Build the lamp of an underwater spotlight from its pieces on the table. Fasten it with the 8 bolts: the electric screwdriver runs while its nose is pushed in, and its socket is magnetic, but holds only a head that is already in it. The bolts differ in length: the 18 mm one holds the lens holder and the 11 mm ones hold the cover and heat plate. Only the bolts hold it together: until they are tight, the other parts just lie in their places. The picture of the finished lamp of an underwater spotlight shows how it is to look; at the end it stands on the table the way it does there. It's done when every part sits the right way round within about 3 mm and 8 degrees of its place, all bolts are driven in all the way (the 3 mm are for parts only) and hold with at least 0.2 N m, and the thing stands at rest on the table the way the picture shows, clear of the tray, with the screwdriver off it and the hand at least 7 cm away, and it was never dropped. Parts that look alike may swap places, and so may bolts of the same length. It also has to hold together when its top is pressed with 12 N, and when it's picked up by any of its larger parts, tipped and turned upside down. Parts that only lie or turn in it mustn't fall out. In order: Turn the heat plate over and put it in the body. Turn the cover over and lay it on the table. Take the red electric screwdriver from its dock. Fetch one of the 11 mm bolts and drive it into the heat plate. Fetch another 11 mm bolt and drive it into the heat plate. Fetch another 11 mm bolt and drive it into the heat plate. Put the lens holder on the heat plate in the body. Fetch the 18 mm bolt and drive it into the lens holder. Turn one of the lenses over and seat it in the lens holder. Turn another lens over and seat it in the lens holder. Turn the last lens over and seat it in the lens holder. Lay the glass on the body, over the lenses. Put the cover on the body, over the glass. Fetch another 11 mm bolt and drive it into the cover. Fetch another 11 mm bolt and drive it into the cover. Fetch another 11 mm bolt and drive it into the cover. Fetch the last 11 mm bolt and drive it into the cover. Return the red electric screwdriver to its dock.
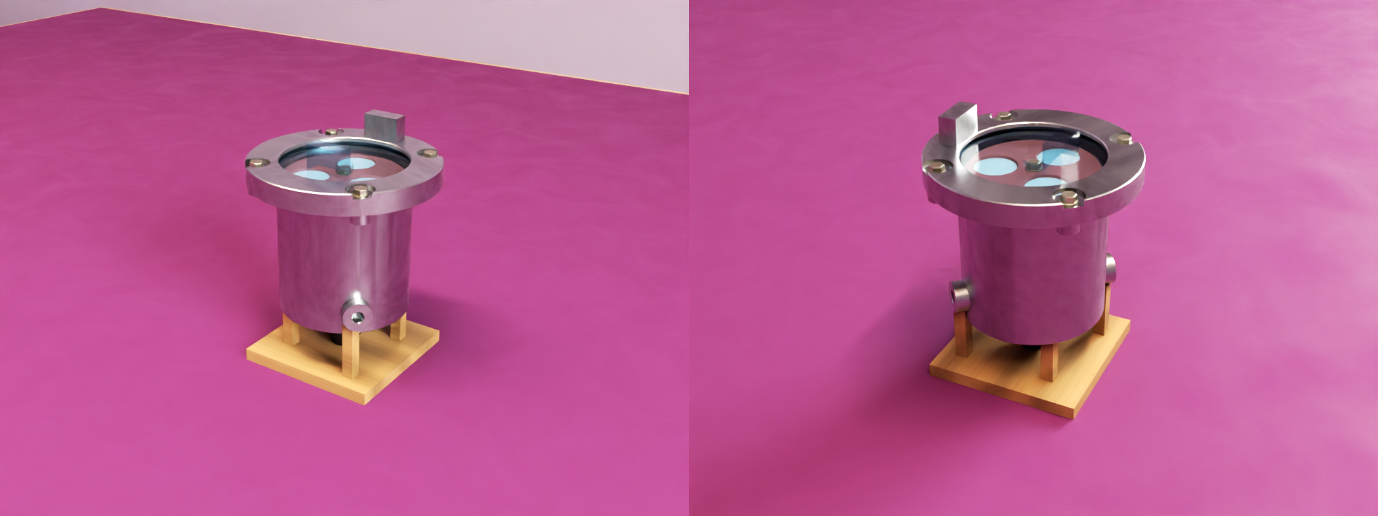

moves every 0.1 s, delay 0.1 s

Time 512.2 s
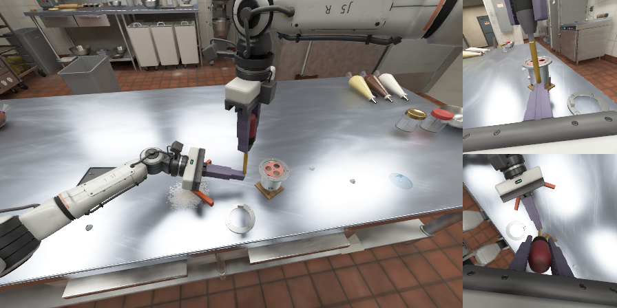C544 R508575337500600502551498586036e571504298 L508608339597525497497498400000e398580280 E500545

hold
hold
hold
hold
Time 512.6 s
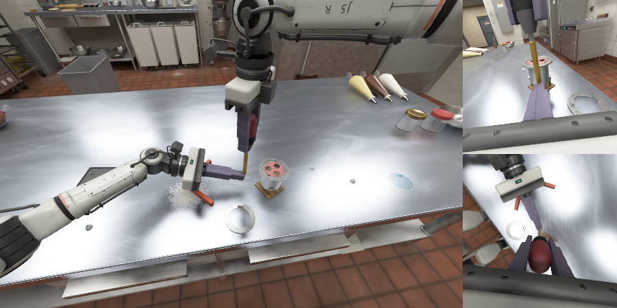C544 R508575337500600502551498586036e571504298 L508608339597525497497498400000e398580280 E500545

hold
hold
hold
hold
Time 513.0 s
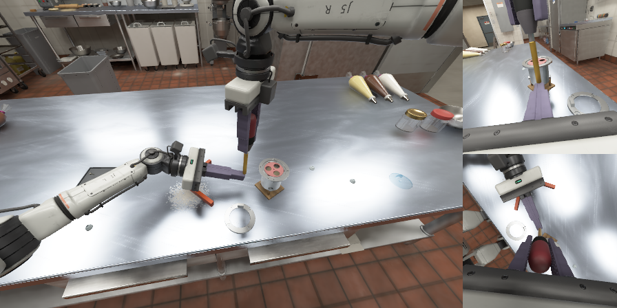C544 R508575337500600502551498586036e571504298 L508608339597525497497498400000e398580280 E500545

hold
hold
hold
hold
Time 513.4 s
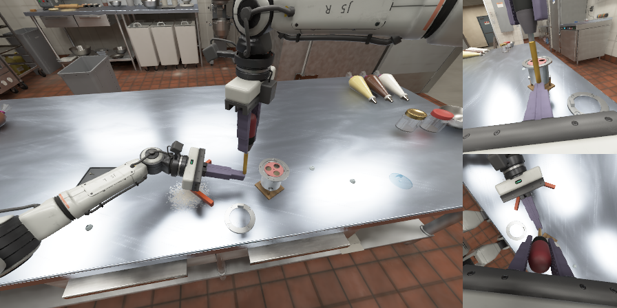C544 R508575337500600502551498586036e571504298 L508608339597525497497498400000e398580280 E500545

hold
hold
hold
hold
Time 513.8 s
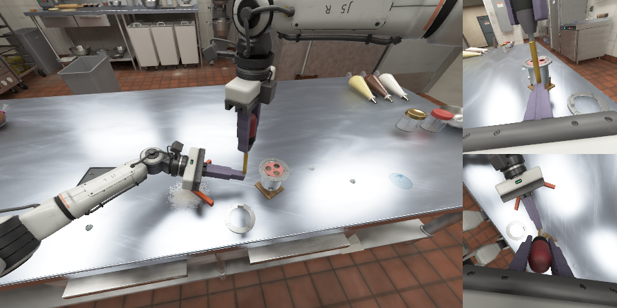C544 R508575337500600502551498586036e571504298 L508608339597525497497498400000e398580280 E500545

hold
hold
hold
hold
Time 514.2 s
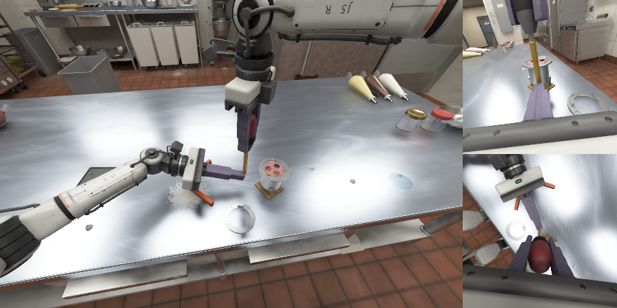C544 R508575337500600502551498586036e571504298 L508608339597525497497498400000e398580280 E500545

hold
hold
hold
R500495500
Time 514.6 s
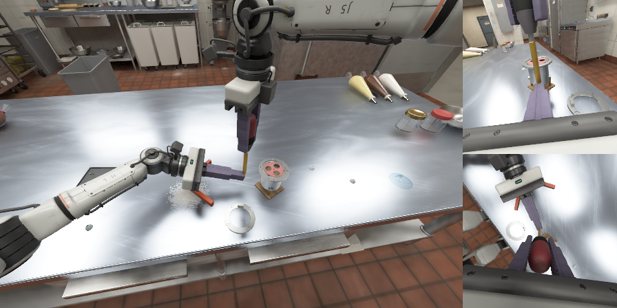C544 R508575337500600502551498586036e571504298 L508608339597525496497498400000e398580280 E500545

R499489500
R499479501500496500500
R499471501500492500500 L500502500500500500540
R500473500500491500500 L500501500500500500540
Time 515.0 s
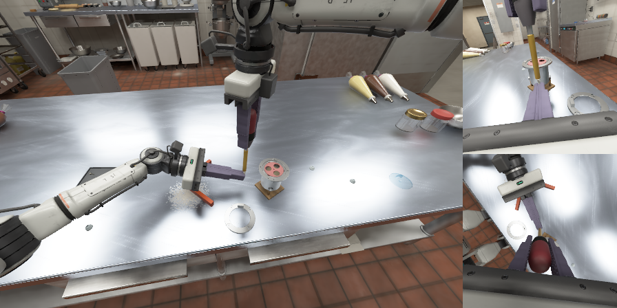C544 R508570338500600502549498587036e570502297 L508608339597525496497498400000e398580280 E500545

R500478500500492500500 L500500500500500500540
R500486500500495500500 L500500500501500500540
L500500500501500500540
L500500500500500500534
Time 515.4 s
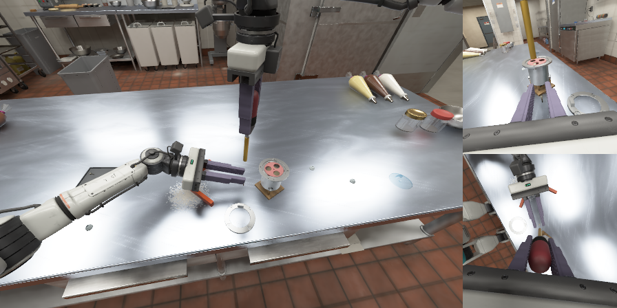C544 R508561338500600502539498592036e569499296 L508608339597524496497499400036e398580280 E500545

R500499500
hold
hold
hold
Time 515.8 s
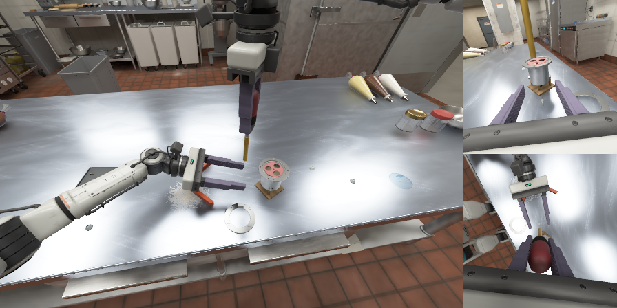C544 R508561338500600502539498592036e569499296 L508608339597524496497499400070e398580280 E500545

hold
hold
hold
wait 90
R501497500 L500499499498499502460
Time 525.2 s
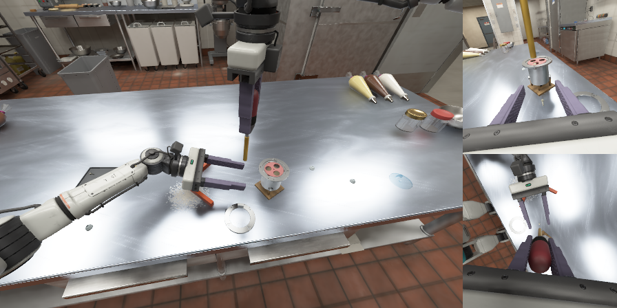C544 R508561338500600502539498592036e569499296 L508608339597524496497499400070e398580280 E500545

R504492499 L501499499495498505460
R512490499 L502499498491497508460
R525494500e520495494 L503498497485495513500e493470515
R535497500 L503499498481492518500
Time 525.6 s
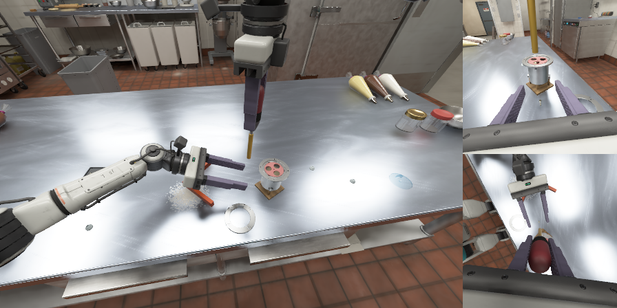C544 R512558338500600503538498592036e571499295 L509608338594533497501487401061e396577281 E500545

R538498499499500500500 L502500497480490520460
R534498499 L501502496481488521470
R525497500 L501502497481487522500
R516498500 L501503498482485522500
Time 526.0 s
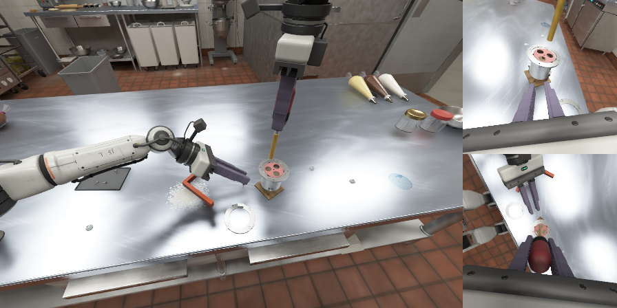C544 R527558337499600502539499592036e584499291 L510609337580559498525463410011e395559291 E500545

R507499500500500500500 L499504498484484522500
L498504498486482522500
L498505498487481522500
L498506497489480522500
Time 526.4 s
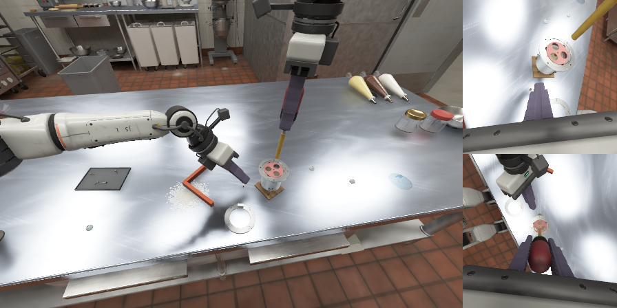C544 R530558337499600502539499592036e587499290 L509611336557582499559458431000e405541300 E500545

L497506497491480523500
L497505498492480523500
L497505498494479522500
L497506498497480520500
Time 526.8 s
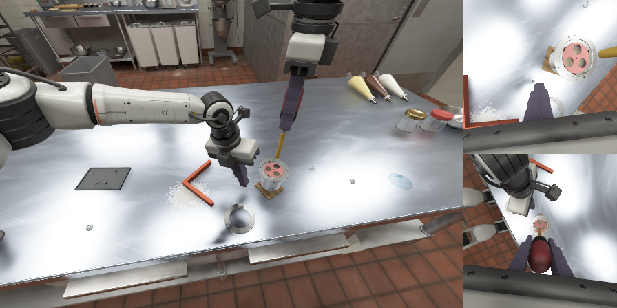C544 R530558337499600502539499592036e587499290 L508613335526597500588476459000e423530305 E500545

L498507498499483517500
L498509498499488513500
L499511499500494506500
L500511499
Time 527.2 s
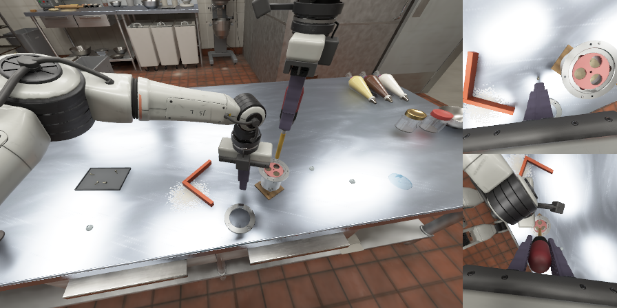C544 R530558337499600502539499592036e586499290 L506617334503600501598497480000e440526306 E500545

L500507500500500500500
L501503502
L501501503
L501500503
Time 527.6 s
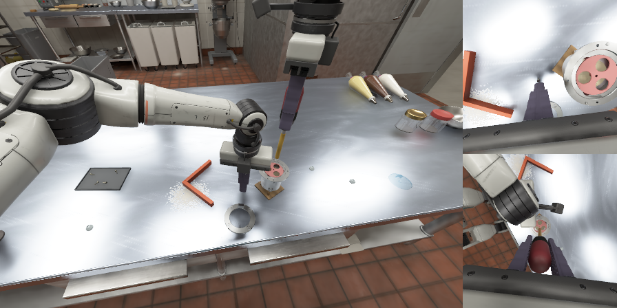C544 R530558337499600502539499592036e587499290 L506620335503600501598497481000e441528306 E500545

L501500504
L501500504
L501500504
L501498503
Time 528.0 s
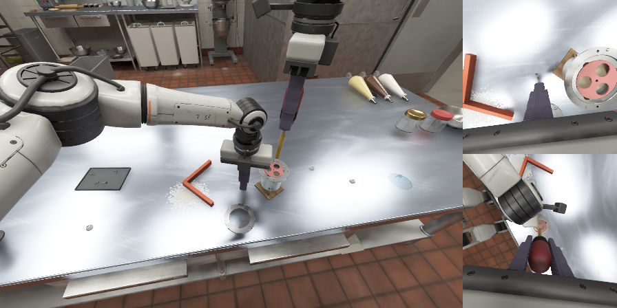C544 R530558337499600502539499592036e587499290 L507620336503600501598497481000e442529306 E500545

L500494501
L499491499
L499490497
L500492497
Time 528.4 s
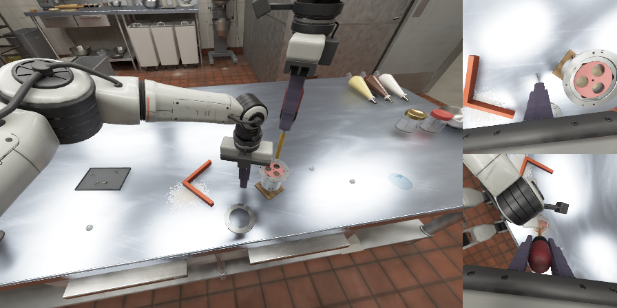C544 R530558337499600502539499592036e587499290 L507617337503600501598497481000e442528306 E500545

hold
hold
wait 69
R501499501 L500501500500499500514
R504497506 L500506504500496500509
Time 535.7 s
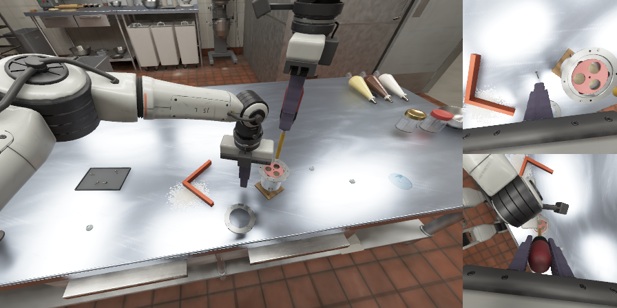C544 R530558337499600502539499592036e587499290 L507615336503600501598497481000e442526306 E500545

R509495513 L500511507499492500500
R518493523 L501513508498490500500
R526491530 L501511508499491501500
R533490530 L500506505500495501500
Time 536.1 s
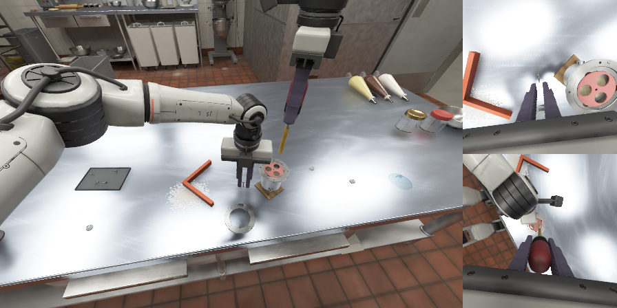C544 R534556343499600502539499592036e586500291 L507619338503600499600497491010e444530306 E500545

R538491526 L500502501
R544495516e512501495
R548499503
R547500489
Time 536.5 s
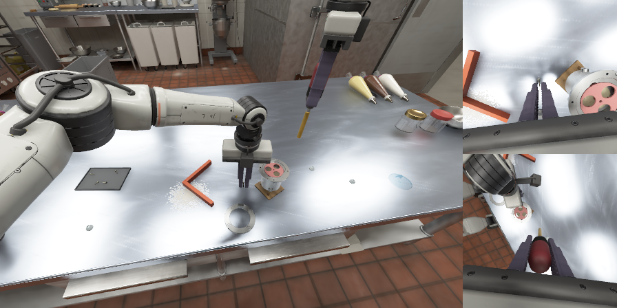C544 R551553354499600501539499592036e587502291 L507621340502600499600498495008e445531306 E500545

R543501477
R534502469
R526503467
R518503473
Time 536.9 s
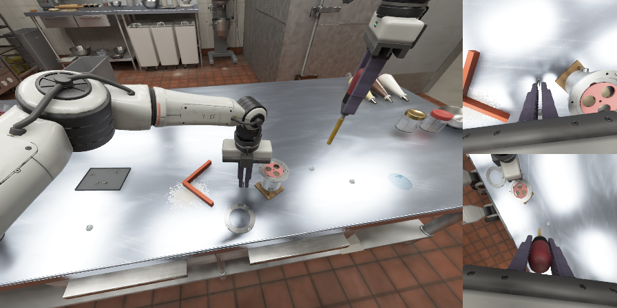C544 R570554345499600503539498592036e604504281 L507621340502600499600498495008e445531306 E500545

R511502482
R505500492
hold
R499499500
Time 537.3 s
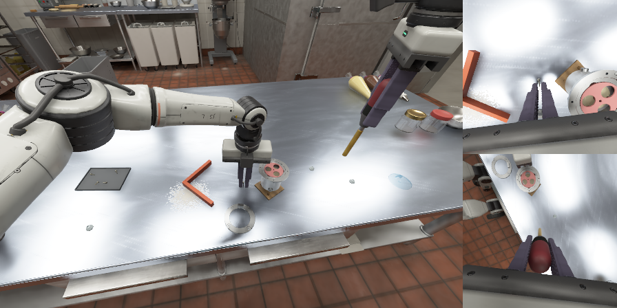C544 R576556337499600502539498592036e612506275 L507621340502600499600498495008e445531306 E500545

hold
hold
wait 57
L500502500
L500504500
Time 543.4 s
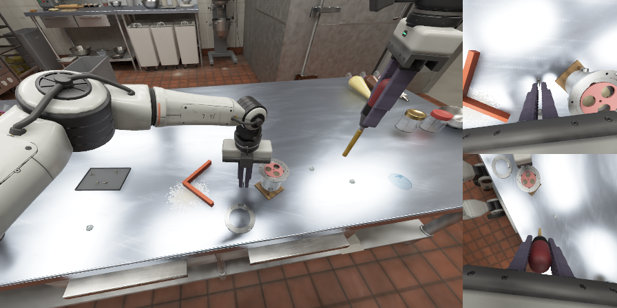C544 R576556337499600502539499592036e612506275 L507621340502600499600498495008e445531306 E500545

L500505500500499500500
L500505500
L500505500
L500504499
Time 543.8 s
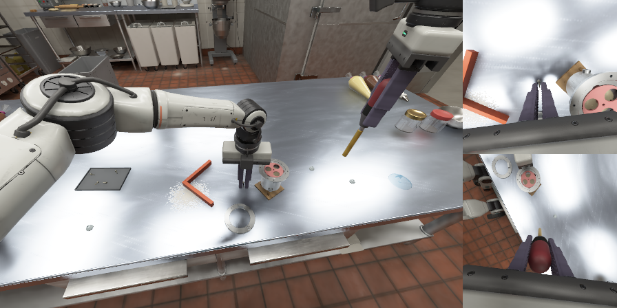C544 R576556337499600502539499592036e612506275 L507623340502600499600498496008e445532306 E500545

L500503499
hold
L500500500500500500492
hold
hold
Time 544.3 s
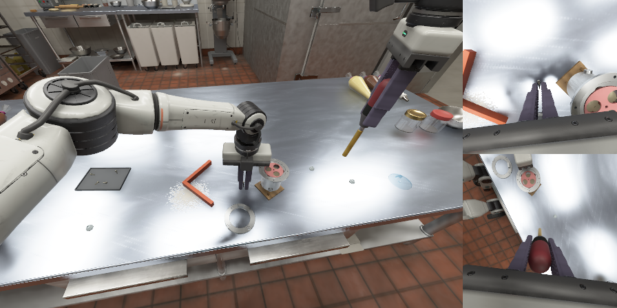C544 R576556337499600502539499592036e612506275 L507624340502600499600498496008e446533306 E500545

hold
hold
hold
hold
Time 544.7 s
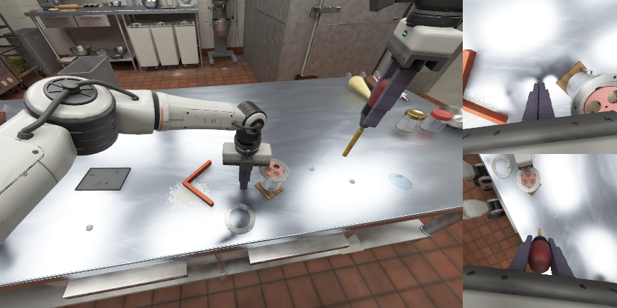C544 R576556337499600502539499592036e612506275 L507624340502600499600498496001e446533306 E500545

hold
hold
hold
hold
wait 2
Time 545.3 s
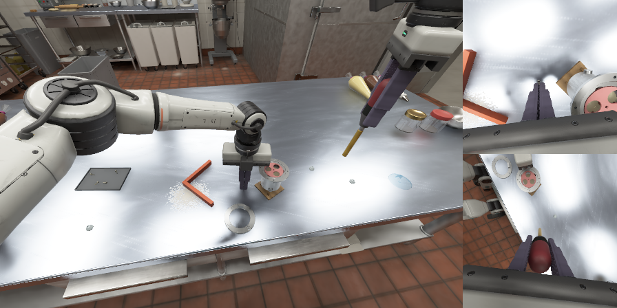C544 R576556337499600502539499592036e612506275 L507624340502600499600498496002e446533306 E500545

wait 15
R495497500 L499495500
R487495500e493493502 L499488500500501499500
R475493500 L500484500500505494500e486489500
R464491500e483490511 L502485500500511489500
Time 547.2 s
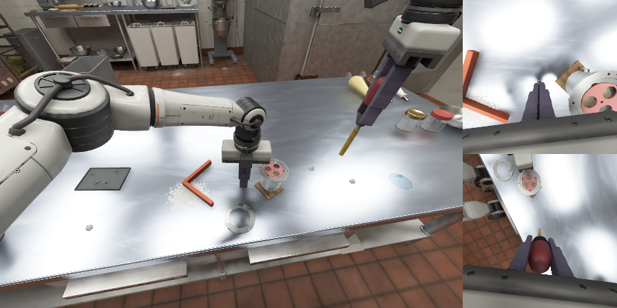C544 R571554337499600502539499592036e610504275 L507620340504600499600496495002e444531306 E500545

R457490500 L502487500501516484500
R452491499 L502489500503519480500
R451494499 L503491499505520478500
R451495500e471489513 L503490500507520477500
